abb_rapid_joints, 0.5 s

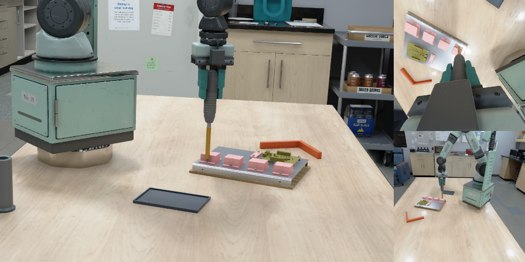R joints -46 25 -9 127 9 29 55, 293 202 204, -1 0 -100, -43 -90 0, 31. Camera 1439 -890 502, -71 66 -24, 67 74 4
MoveAbsJ [-46.0,25.3,-9.4,126.8,9.4,28.5,54.8], vmax, fine, tool0;
g_MoveTo 31.1;

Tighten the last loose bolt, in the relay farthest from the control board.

MoveAbsJ [-45.9,26.1,-9.2,127.0,9.6,27.5,54.6], vmax, fine, tool0;
g_MoveTo 0.0;
